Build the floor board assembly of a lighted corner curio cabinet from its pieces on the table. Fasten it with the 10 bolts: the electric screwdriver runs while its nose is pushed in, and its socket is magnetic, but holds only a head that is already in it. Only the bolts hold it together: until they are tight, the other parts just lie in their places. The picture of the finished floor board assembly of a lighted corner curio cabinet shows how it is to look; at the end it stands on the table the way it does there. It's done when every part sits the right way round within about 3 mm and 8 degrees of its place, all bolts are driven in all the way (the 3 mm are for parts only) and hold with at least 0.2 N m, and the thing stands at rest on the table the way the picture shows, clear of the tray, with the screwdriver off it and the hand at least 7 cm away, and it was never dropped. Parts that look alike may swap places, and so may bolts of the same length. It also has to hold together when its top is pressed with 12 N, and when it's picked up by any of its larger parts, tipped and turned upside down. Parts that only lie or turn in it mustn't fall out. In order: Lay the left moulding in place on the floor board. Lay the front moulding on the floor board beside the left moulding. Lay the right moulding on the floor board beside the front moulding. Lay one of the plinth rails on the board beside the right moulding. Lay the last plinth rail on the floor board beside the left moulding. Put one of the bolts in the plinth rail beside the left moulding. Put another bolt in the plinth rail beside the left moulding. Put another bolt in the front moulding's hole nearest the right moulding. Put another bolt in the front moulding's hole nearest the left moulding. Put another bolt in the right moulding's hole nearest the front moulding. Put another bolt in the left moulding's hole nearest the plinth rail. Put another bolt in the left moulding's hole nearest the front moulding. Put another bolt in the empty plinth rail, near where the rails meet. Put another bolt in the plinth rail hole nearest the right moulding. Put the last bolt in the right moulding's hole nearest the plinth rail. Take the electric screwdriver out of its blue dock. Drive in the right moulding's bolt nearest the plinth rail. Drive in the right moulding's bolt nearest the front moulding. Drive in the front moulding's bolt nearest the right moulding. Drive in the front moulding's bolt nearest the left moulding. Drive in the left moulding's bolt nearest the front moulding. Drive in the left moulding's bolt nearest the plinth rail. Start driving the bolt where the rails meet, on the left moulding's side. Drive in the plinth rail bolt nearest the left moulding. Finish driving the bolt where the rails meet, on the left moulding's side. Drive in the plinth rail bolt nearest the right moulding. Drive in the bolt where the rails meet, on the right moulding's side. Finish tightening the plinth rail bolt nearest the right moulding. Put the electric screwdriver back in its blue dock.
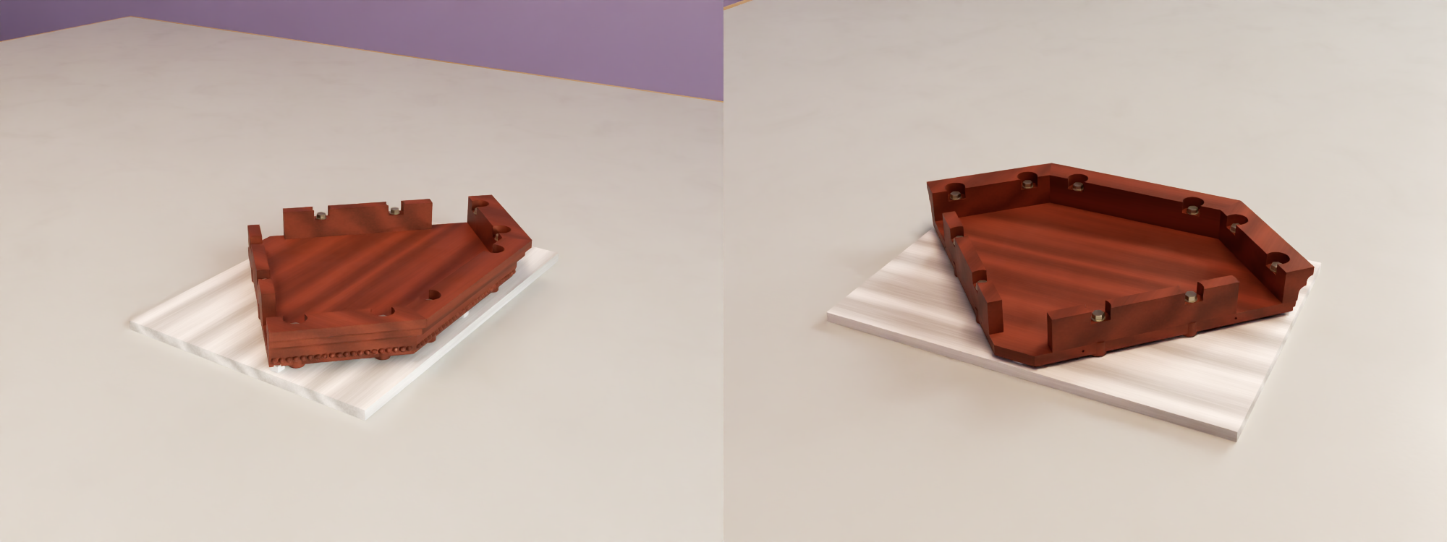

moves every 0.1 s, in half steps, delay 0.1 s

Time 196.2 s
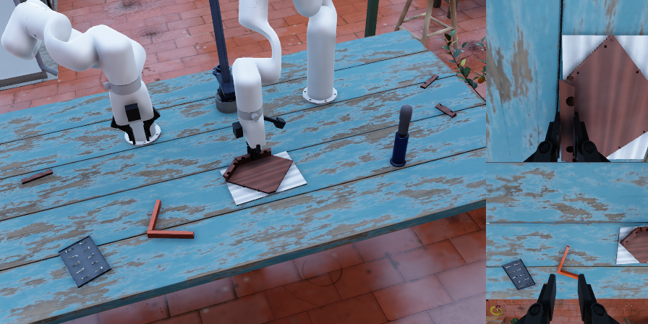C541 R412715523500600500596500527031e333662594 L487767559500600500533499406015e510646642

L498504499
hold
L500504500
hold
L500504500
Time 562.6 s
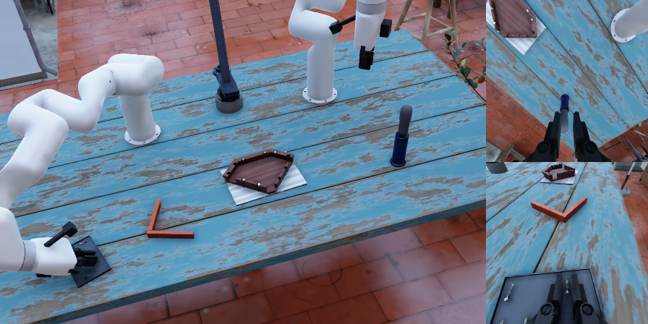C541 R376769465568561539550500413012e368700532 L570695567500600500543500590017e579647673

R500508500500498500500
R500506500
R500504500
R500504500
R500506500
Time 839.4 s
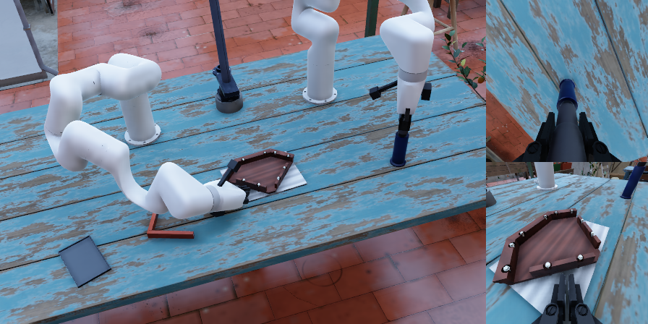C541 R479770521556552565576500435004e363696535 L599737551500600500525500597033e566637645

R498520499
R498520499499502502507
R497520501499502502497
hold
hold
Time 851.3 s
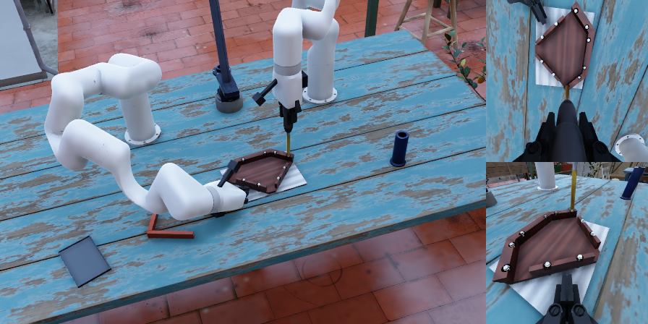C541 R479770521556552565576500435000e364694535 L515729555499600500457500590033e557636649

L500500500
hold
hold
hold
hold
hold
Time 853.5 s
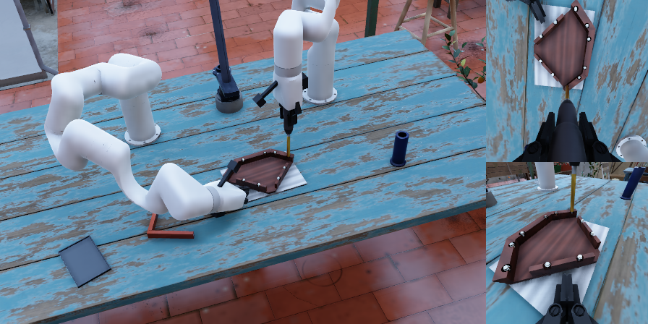C541 R479770521556552565576500435000e364694535 L515731556499600499457500590033e557636649

hold
hold
hold
hold
hold
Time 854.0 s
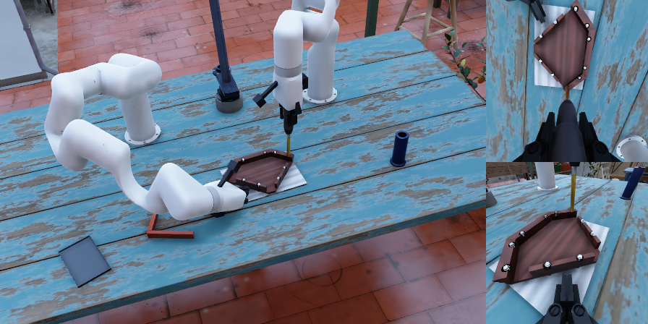C541 R479770521556552565576500435000e364694535 L515731556499600499457500590033e557636649

hold
hold
hold
L501510503
hold
L501510503
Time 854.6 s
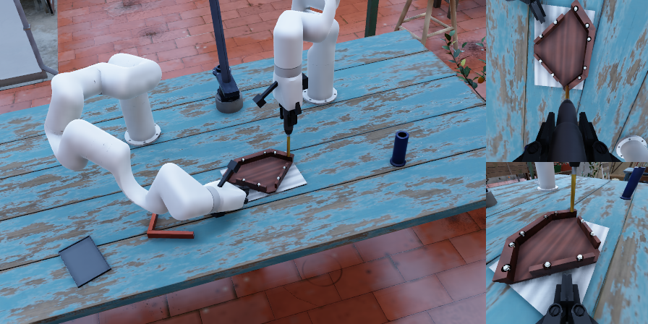C541 R479770521556552565576500435000e364694535 L515731556499600499457500590033e557636649

hold
hold
L501510503
hold
hold
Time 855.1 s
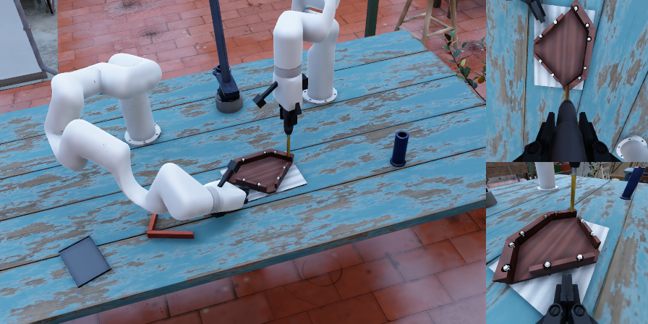C541 R479770521556552565576500435000e364694535 L515731556499600499457500590033e557636648

hold
hold
hold
L503510503e480498507
hold
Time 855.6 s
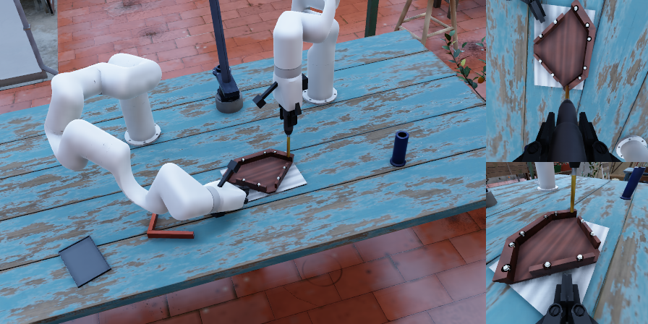C541 R479770521556552565576500435000e364694535 L515731556499600499457500590033e556636648

hold
hold
hold
L501510503
hold
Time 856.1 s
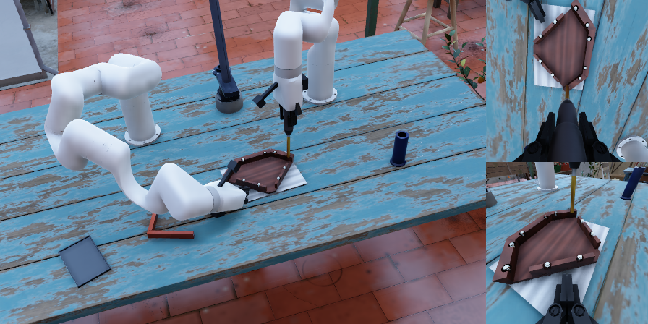C541 R479770521556552565576500435000e364694535 L515732556499600499457500590033e554635649

hold
L503510503
hold
hold
L501510503
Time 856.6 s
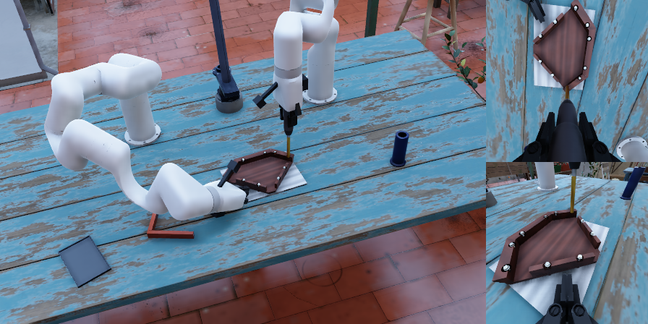C541 R479770521556552565576500435000e364694535 L515732556499600499457500590033e554635649

hold
hold
hold
L503510503
hold
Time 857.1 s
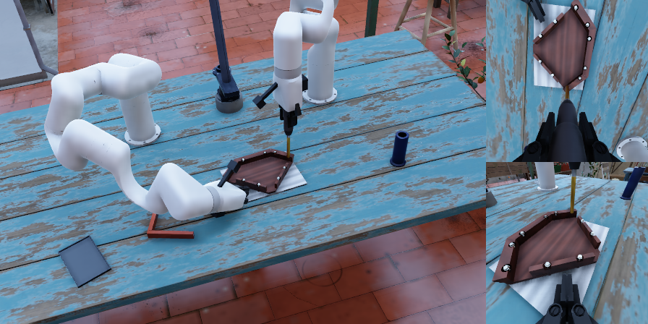C541 R479770521556552565576500435000e364694535 L515732556499600499457500590033e554635649

hold
L501510503
hold
hold
L503510503
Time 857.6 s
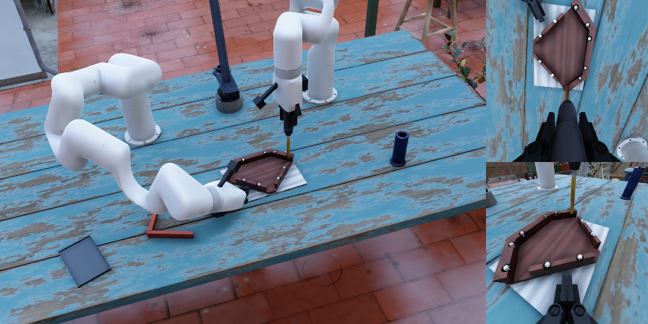C541 R479770521556552565576500435000e364694535 L515732556499600499457500590033e554635649

hold
hold
L501510503
hold
hold
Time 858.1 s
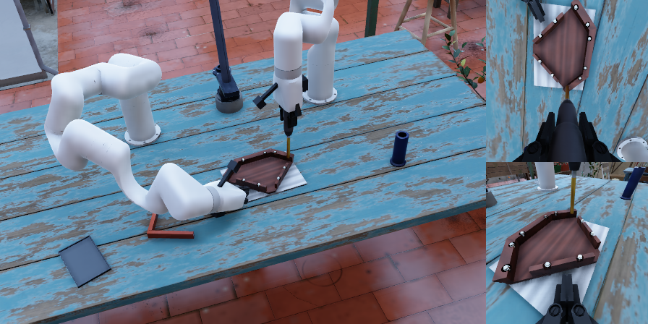C541 R479770521556552565576500435000e364694535 L515732556499600499457500590033e554635649

L503510503
hold
hold
hold
hold
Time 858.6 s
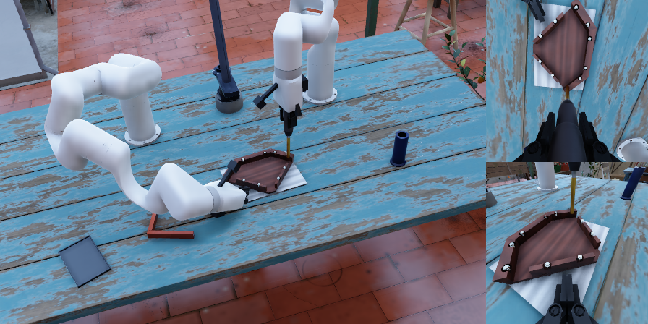C541 R479770521556552565576500435000e364694535 L515732556499600499457500590033e554635649

L501512503
hold
hold
L502510505
hold
hold
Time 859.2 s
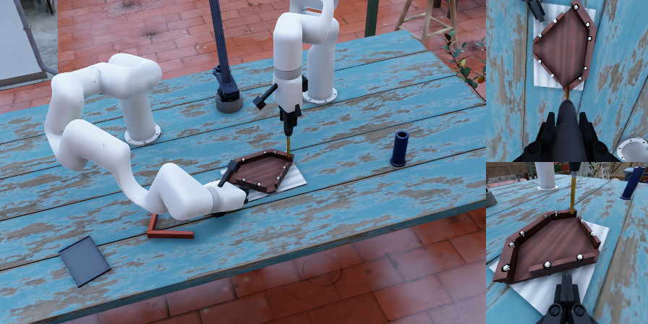C541 R479770521556552565576500435000e364694535 L515733556499600499457500590033e554635649

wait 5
L501508503
L502504501
L500498500
L500492500
L500484500
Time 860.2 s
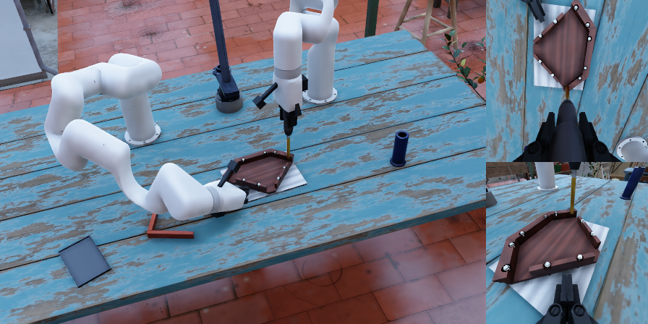C541 R479770521556552565576500435000e364694535 L515732556499600499457500590033e554635649

L500474500
L500474500
L496480500
L481484505
L460488511501500498500
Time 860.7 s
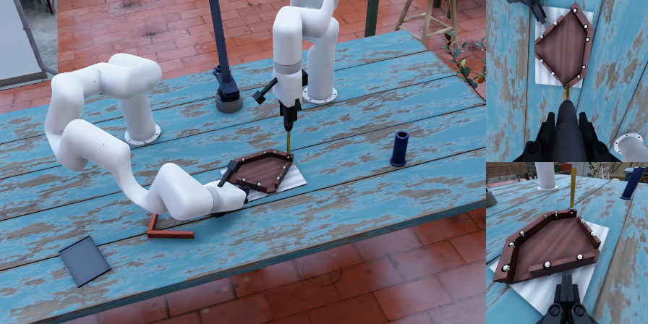C541 R479770521556552565576500435000e364694535 L515728556499600500457500590033e555636650

L447496517
L445502516499500497500
L460504511
L480504507500500500500
hold
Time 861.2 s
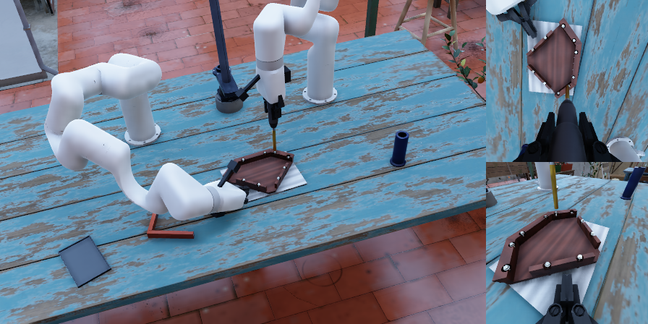C541 R479770521556552565576500435000e364694535 L503727559501600499457501590033e552635649

L497500501
hold
hold
hold
hold
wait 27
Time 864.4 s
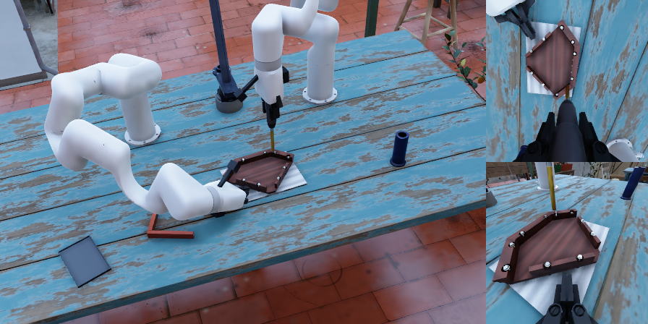C541 R479770521556552565576500435000e364694535 L502727560501600500457501590033e552635649

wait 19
L504502502
L507506503
L509508504
L507508503
L504506502
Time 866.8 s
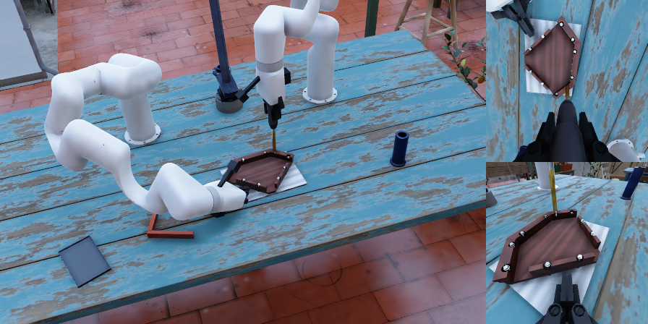C541 R479770521556552565576500435000e364694535 L503729560501600500457500590033e553635649

L502504501
hold
L500500500
hold
hold
hold
